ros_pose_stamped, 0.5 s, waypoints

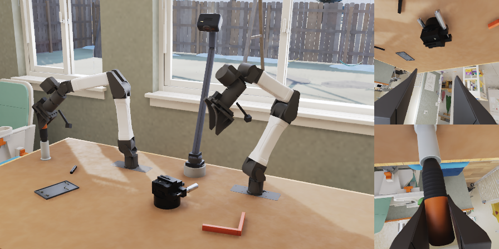R 173 -721 166, 18 -69 -70, 97 25 0, 36. L 205 167 291, 43 -49 -76, 75 66 0, 64. Camera 1555 667 728, -87 -40 -28, -42 91 2
right_pose: {position: {x: 0.1727, y: -0.7213, z: 0.1662}, orientation: {x: 0.563, y: 0.731, z: -0.236, w: 0.305}}
right_gripper: {position: 0.0359}
left_pose: {position: {x: 0.2046, y: 0.1666, z: 0.2907}, orientation: {x: 0.388, y: 0.853, z: -0.146, w: 0.316}}
left_gripper: {position: 0.0636}

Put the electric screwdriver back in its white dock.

right_pose: {position: {x: 0.1732, y: -0.7217, z: 0.1665}, orientation: {x: 0.561, y: 0.731, z: -0.237, w: 0.306}}
right_gripper: {position: 0.0619}
left_pose: {position: {x: 0.2046, y: 0.1667, z: 0.2906}, orientation: {x: 0.387, y: 0.854, z: -0.146, w: 0.316}}
